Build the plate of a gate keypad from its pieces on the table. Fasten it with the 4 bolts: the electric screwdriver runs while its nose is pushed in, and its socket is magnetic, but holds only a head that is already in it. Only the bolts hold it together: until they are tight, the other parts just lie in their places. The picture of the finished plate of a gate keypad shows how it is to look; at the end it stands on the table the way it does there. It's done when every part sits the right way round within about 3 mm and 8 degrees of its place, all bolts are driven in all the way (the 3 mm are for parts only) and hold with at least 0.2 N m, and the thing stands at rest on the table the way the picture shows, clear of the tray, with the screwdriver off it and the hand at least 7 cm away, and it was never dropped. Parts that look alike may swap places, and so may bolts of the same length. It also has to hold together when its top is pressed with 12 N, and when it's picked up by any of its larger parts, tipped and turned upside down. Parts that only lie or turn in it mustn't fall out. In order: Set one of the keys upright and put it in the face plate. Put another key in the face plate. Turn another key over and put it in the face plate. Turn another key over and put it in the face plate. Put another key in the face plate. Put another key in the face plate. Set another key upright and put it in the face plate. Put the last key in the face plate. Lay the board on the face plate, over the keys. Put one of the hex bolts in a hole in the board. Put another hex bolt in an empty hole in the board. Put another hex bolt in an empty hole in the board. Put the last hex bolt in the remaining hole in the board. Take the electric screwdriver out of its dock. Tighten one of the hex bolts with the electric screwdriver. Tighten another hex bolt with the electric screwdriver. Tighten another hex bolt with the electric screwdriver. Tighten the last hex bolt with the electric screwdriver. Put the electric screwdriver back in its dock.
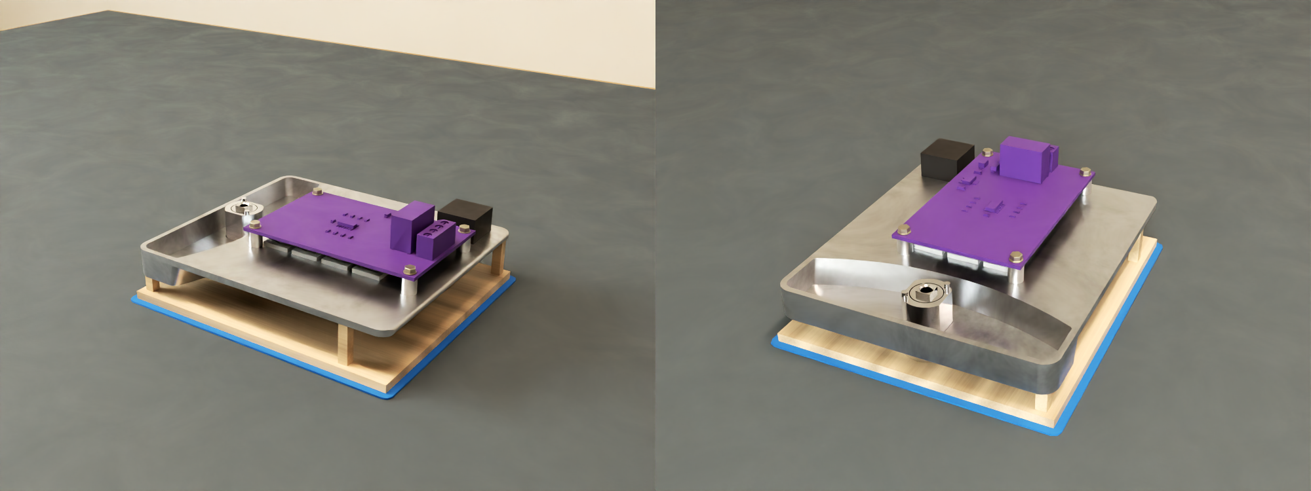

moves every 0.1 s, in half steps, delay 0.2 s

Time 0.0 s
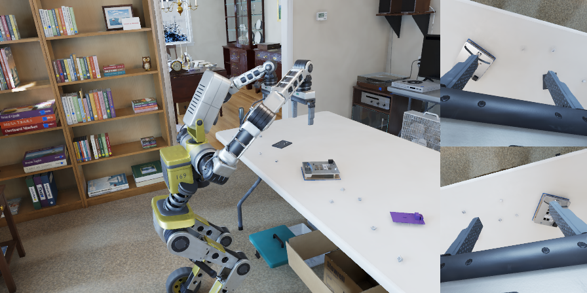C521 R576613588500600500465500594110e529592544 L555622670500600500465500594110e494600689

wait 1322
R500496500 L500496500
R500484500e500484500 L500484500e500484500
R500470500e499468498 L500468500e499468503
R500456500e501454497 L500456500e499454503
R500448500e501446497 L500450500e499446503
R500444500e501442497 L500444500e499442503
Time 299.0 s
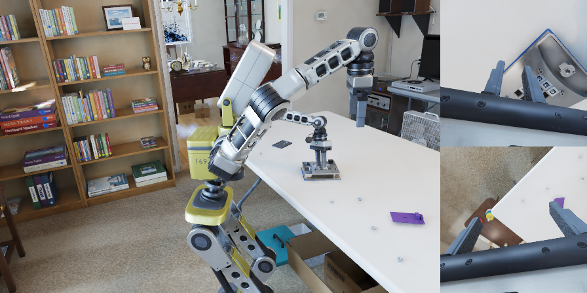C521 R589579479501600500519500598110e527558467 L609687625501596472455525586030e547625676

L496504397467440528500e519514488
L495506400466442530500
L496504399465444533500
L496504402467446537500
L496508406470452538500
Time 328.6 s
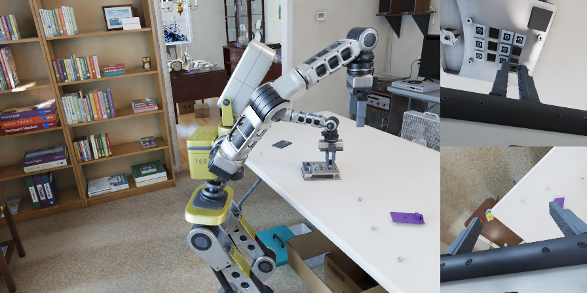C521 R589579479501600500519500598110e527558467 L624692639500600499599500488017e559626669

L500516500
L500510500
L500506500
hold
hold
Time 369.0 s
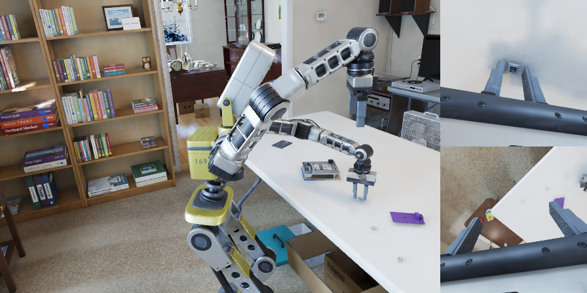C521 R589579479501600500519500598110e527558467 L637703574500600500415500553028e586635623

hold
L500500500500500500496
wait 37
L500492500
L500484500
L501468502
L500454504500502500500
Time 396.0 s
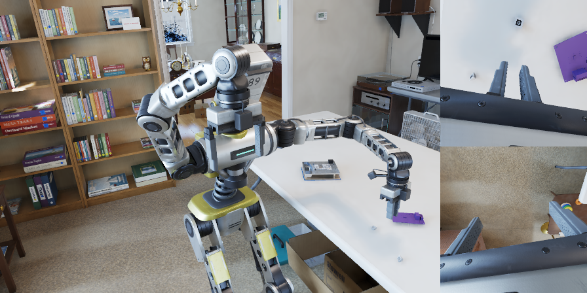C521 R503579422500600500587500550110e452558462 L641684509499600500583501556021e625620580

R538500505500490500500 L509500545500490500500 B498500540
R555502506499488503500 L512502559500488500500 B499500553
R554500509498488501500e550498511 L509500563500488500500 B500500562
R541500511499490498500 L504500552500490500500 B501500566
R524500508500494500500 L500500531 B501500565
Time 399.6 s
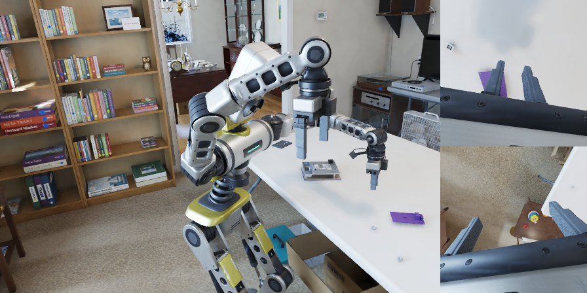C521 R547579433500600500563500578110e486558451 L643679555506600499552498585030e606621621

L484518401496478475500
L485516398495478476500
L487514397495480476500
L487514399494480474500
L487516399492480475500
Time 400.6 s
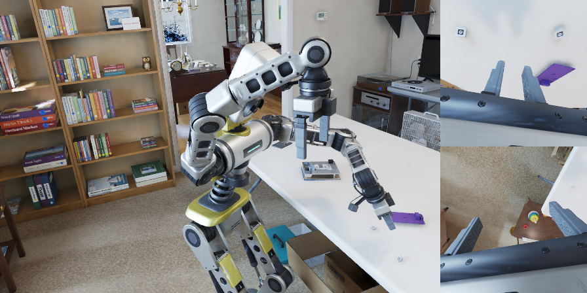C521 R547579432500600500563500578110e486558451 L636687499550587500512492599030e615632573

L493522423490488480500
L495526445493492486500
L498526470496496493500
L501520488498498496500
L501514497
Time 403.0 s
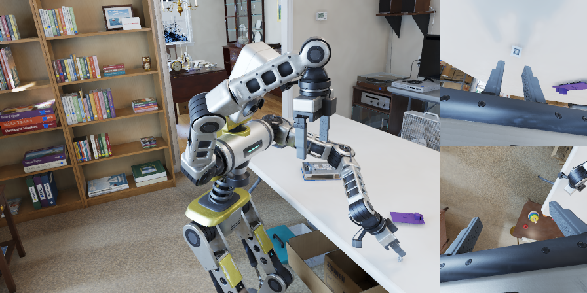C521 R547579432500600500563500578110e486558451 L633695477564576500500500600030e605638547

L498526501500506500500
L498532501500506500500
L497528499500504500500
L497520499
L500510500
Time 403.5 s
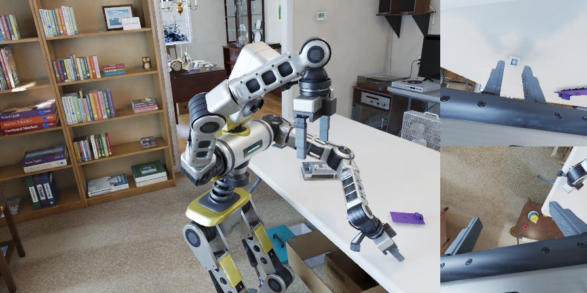C521 R547579432500600500563500578110e486558451 L633701477564576498503500600030e604640548

L500504500
hold
L500500500498502501484
hold
L500500500500500500500
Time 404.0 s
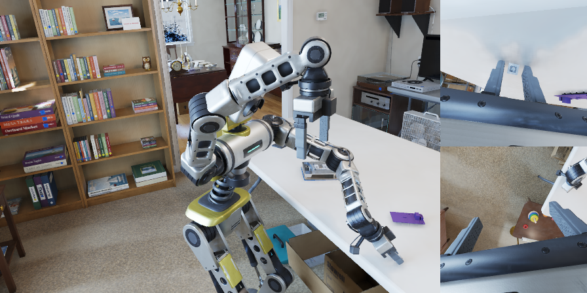C521 R547579432500600500563500578110e486558451 L633703477564577497504500600028e604642548

hold
L500500500500500500496
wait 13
L500494500
L499488498496498504500
L499486498487490513500
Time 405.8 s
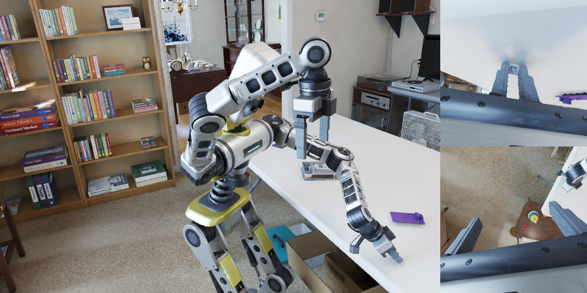C521 R547579432500600500563500578110e486558451 L633703477564577497504501600017e604642548

L500488500478482522500
L500490500469474536500
L502492499462466548500
L502496499461460555500
L502498499464458558500
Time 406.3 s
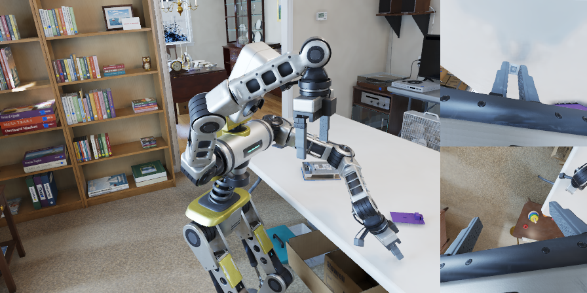C521 R547579432501600500563499578110e486558451 L632700477551586491490516598017e607641553

L500500500467456559500
L500500500472454561500
L502502499478456563500
L500502500483460560500
L500504500489468550500
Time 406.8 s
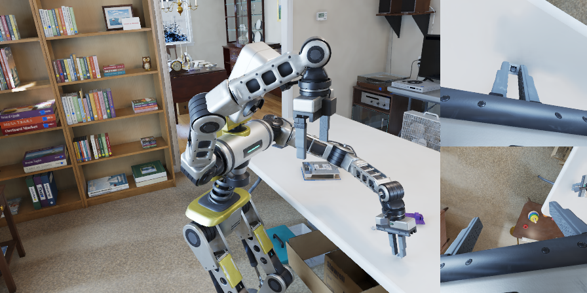C521 R547579433501600500563499578110e486558451 L633699477506596472439526575017e608644561

L500508500494476537500
L500512500497486521500
L500512500
L500508500499500503500
hold
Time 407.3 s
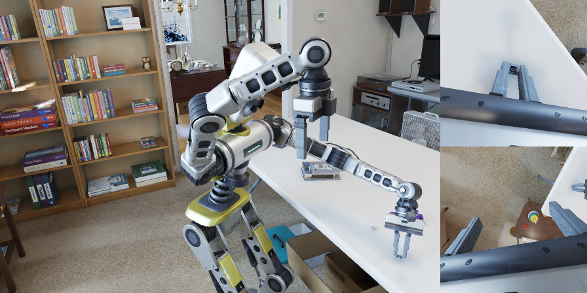C521 R547579432501600500563500578110e486558451 L633701477476589461416501554017e607646559

L500502500
L500502500502500499515
L500502500502500499513
L500500500500500500500
hold
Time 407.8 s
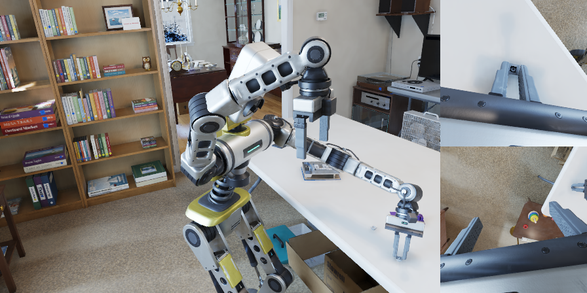C521 R547579433501600500563500578110e486558451 L633702477475589461416500553030e606646558

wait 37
L500498500
L500492500
L500484500
L500470500503498501500
L500458500505492502500
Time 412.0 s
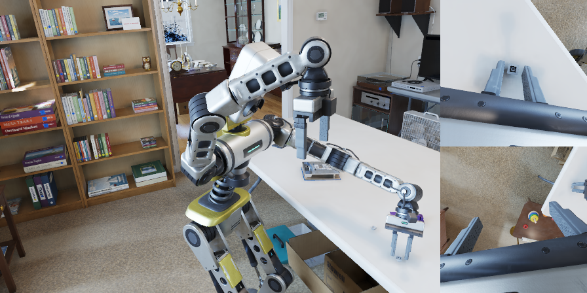C521 R547579432500600500563500578110e486558451 L633701477475589461416500554030e606646558

L500460500511480504500
L500468500517466507500
L500480500523452511500
L500492500530442510500
L500498500531436509500
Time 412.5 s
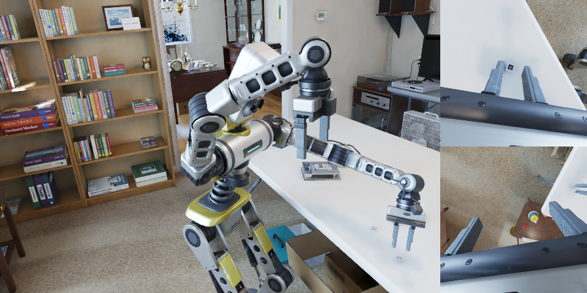C521 R547579433500600500563500578110e486558451 L633692477478591465408494540030e608642559

L502500499530432507500
L500500500529432504500
L500498500525430501500
L501496502524430499500
L498498501523430497500e485496470
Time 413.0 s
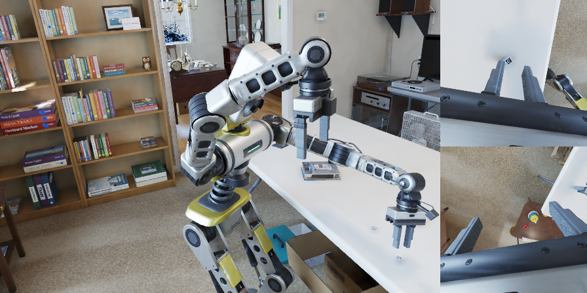C521 R547579432500600500563500578110e486558451 L633691477488597481404484478030e607638552

L500504500521434496500
L500510500518442496500
L501516502513458494500
L500520500506474495500
L501522502504486498500
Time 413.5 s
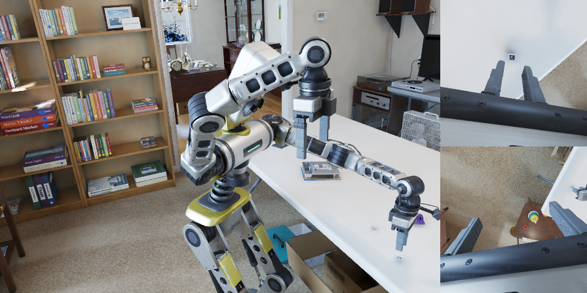C521 R547579432500600500563500578110e486558451 L633691477498600497436496423030e603636544

L500516500
hold
hold
hold
hold
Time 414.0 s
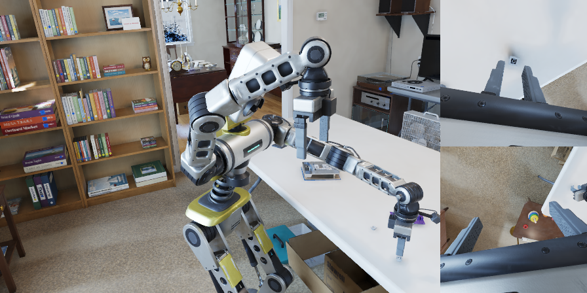C521 R547579432501600500563500578110e486558451 L633696477500600500446500416030e602637542

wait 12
L500508500
L500520500
L500528500
L500528500
L500524500
L500516500
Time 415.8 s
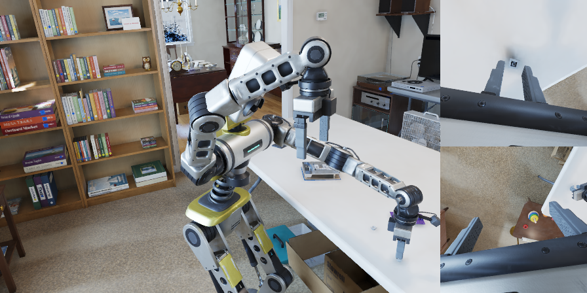C521 R547579432500600500563500578110e486558451 L633699477500600500446500416030e601639542

hold
L500502500
L499500498500500500484
hold
hold
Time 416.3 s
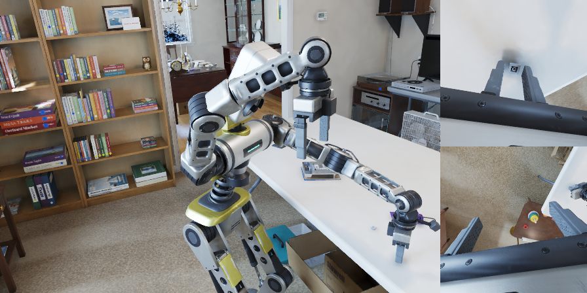C521 R547579432500600500563500578110e486558451 L633703477500600500446500416030e600640541

L501500502
hold
L500500500500500500496
hold
hold
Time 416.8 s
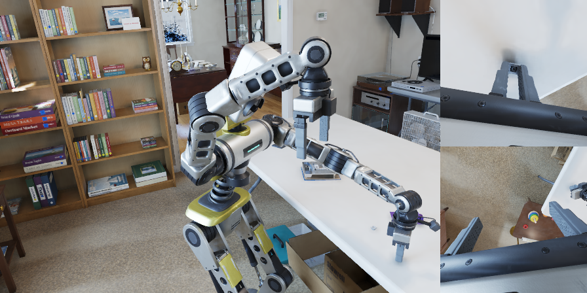C521 R547579432500600500563500578110e486558451 L633703477500600500446500416017e600640541

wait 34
L500496500
L500488500
L500472500
L499456503
L498450514500502500500
L496452531500506500500
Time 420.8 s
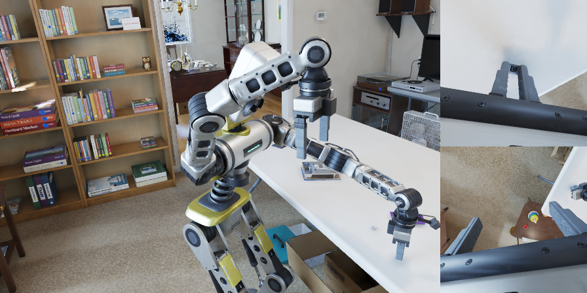C521 R547579432500600500563500578110e486558451 L633700477500600500446500416017e601639541

L495464556501510502500
L492478582501514502500
L489492599501518502500
L486500606501520502500
L487502607501520502500
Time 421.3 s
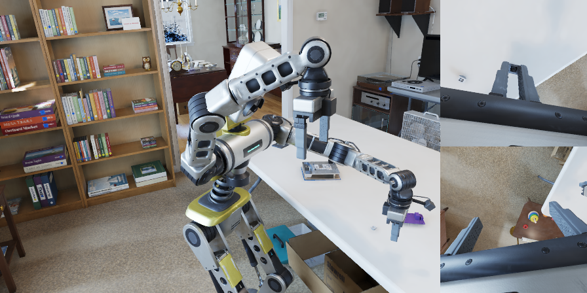C521 R547579432501600500563499578110e486558451 L632689489501600500440500420017e609639558

L488502606501520502500
L489500608501520502500
L488500609501520502500
L488502609501520502500
L487502607501520502500
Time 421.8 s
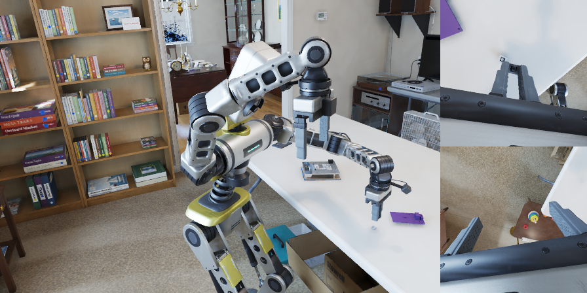C521 R547579432500600500563499578110e486558451 L629688518501600499426500432017e613641589

L488500606501520502500
L493498606500520500500
L493498606500520500500
L490498606500520500500
L488498606500520500500
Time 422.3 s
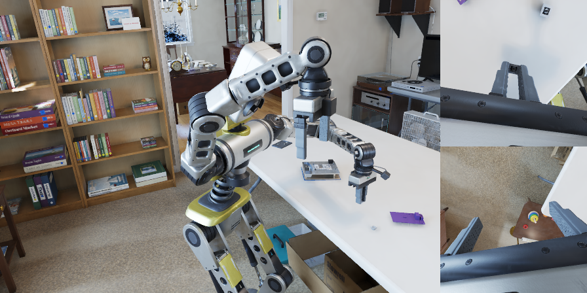C521 R547579432500600500563499578110e486558451 L626688548500600499415500448017e606633618

L487498607501520502500
L488500606501520502500
L490500606500518500500
L488500606500518500500
L489498608500520500500
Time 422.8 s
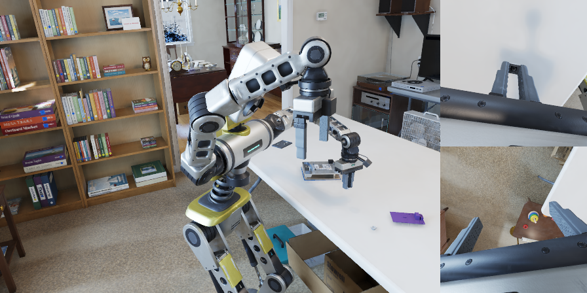C521 R547579432500600500563499578110e486558451 L623688577500600500406500465017e591613639

L488496609500520500500e433440522
L488496609500520500500
L488498609500520500500
L489498608500520500500
L490498606500520500500
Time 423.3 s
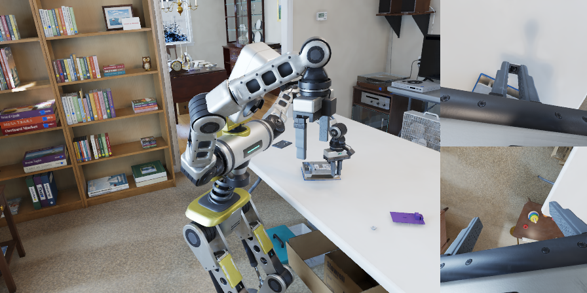C521 R547579432500600500563499578110e486558451 L620687607500600499402500483017e573594647

L489496604501520502500
L490498601503520501500
L490504597502520499500e468508512
L490510583500516500500
L491516563500512500500
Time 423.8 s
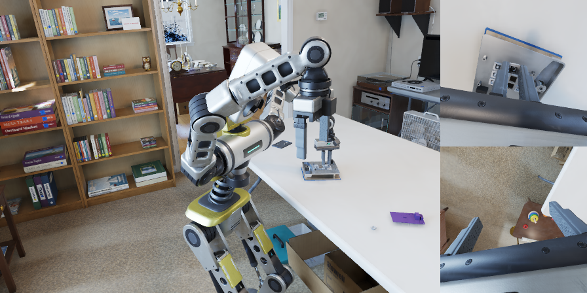C521 R547579432501600500563499578110e486558451 L617687636500600499400500501017e561589649

L496518536502508499500
L498516514
L500510504
hold
hold
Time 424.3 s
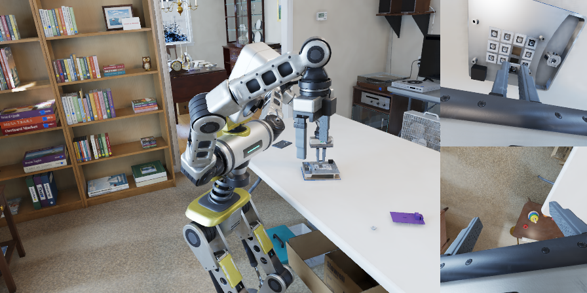C521 R547579432500600500563499578110e486558451 L615691651501600500401501511017e558592651

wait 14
L500502500
L500510500
L499516498
L499518498
L499518498
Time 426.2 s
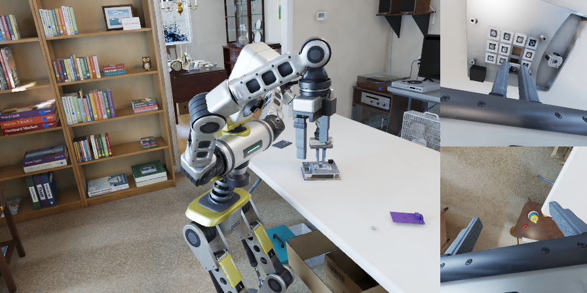C521 R547579432501600500563499578110e486558451 L615692651501600500401501511017e558592651

L500514500
L500508500
hold
hold
hold
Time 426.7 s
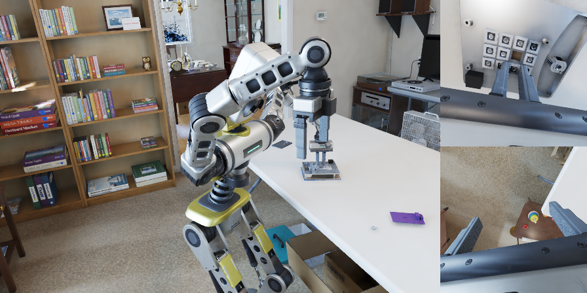C521 R547579432501600500563499578110e486558451 L615696650501600500401501511017e560594651

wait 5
L500504500501500502514
L500504500501500502504
hold
hold
hold
hold
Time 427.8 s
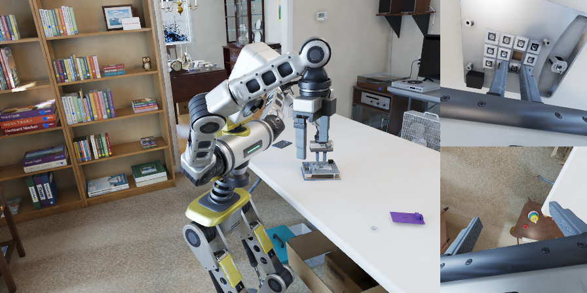C521 R547579432501600500563499578110e486558451 L615696650500600500401500511021e561594651

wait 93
L498502501
L500496500
L502484499500500500500
L502468495
L501458488500502500500
L504460469500506500500
L506468445500512500509
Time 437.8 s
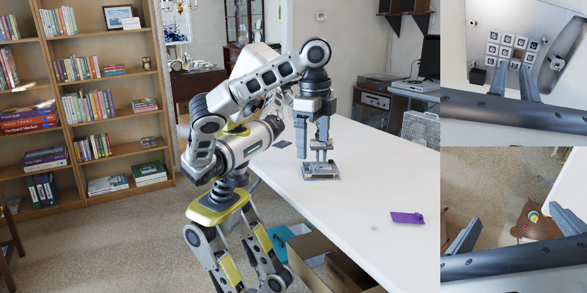C521 R547579433500600500563500578110e486558451 L615692650500600500401500511021e559592651

L510484421500518500500
L513496404500520500500e525506496
L514502394500522500500
L513502393500522500500
L512504394498522501500
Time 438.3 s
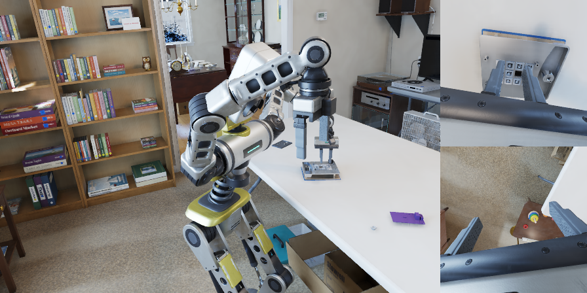C521 R547579432500600500563500578110e486558451 L618685633501600500403500523030e561589649

L514504394498524501500
L513506393500524500500
L512508389500522500500
L510508390500522500500
L512506394500522500500
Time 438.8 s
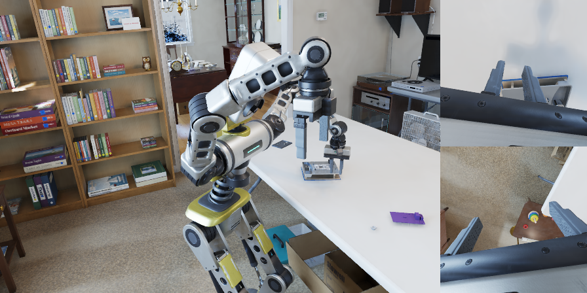C521 R547579433500600500563500578110e486558451 L621686603500600500410500544030e575597647

L512504395500522500500
L514502394497524499500
L515502392497524499500
L515504392500522500500e561576425
L512504391500522500500
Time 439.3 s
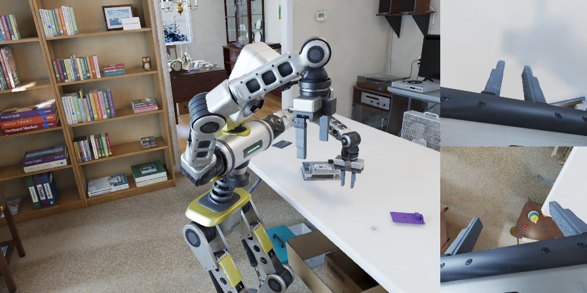C521 R547579432501600500563500578110e486558451 L624688574500600500422500562030e593617637

L512504391500524500500
L512506394500524500500
L512506395499522498500
L511508401499520498500
L509510411499520498500
